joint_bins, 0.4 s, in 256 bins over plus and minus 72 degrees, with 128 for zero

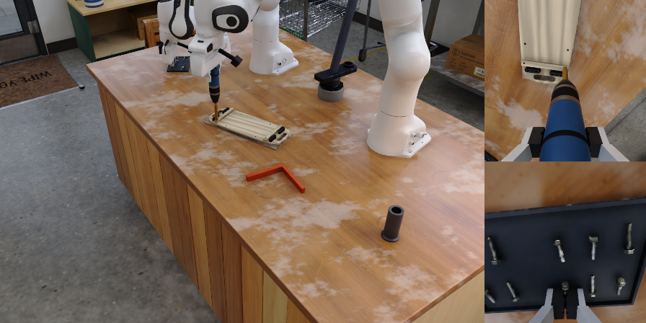R joints -33 23 -3 151 11 5 -6, 389 -612 16, 2 -1 -100, 64 77 0, 2. L joints 43 19 3 113 -1 49 -14, 483 -74 204, -1 1 -100, 87 49 0, 37. Camera 1173 1180 917, -43 -67 -60, -84 55 -2

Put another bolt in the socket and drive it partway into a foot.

129 126 127 129 128 129 128 0 128 127 128 128 128 128 128 0
